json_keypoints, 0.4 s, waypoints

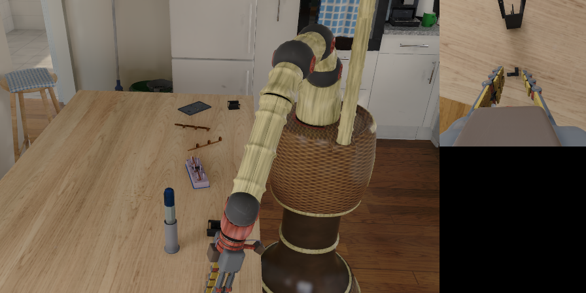R 377 704 45, 24 9 -97, 34 -94 0, 44. Base. Camera 330 1503 944, 4 -87 -49, -100 -5 1
{"arm": {"points": [348.6, 693.2, 161.4, 366.7, 733.8, 45.5, 388.3, 674.0, 45.4]}, "base": [0.0, 0.0, 0.000]}

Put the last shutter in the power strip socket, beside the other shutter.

{"arm": {"points": [346.4, 692.9, 145.3, 365.5, 732.3, 29.4, 386.8, 674.4, 29.7]}}
